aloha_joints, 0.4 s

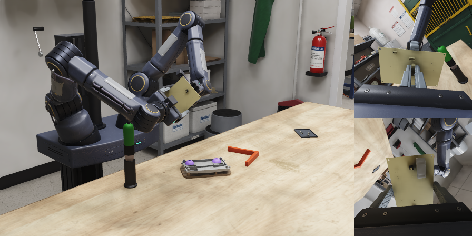R joints 12 47 20 86 52 84 103, 461 -1 277, -35 94 0, -66 -24 71, 93. L joints 20 27 21 122 92 56 -20, 451 20 278, 34 -94 1, -67 -25 -70, 7. Torso joints 454. Base. Camera 1477 -1043 644, -67 69 -28, 72 70 0
[0.350, 0.476, 0.358, 2.137, 1.608, 0.983, -0.341, 0.07, 0.214, 0.817, 0.345, 1.493, 0.900, 1.470, 1.796, 0.85, 0.454, 0.000, 0.000, 0.000]

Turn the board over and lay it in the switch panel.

[0.351, 0.476, 0.357, 2.137, 1.608, 0.984, -0.340, 0.00, 0.215, 0.816, 0.345, 1.493, 0.900, 1.470, 1.797, 0.98, 0.454, 0.000, 0.000, 0.000]
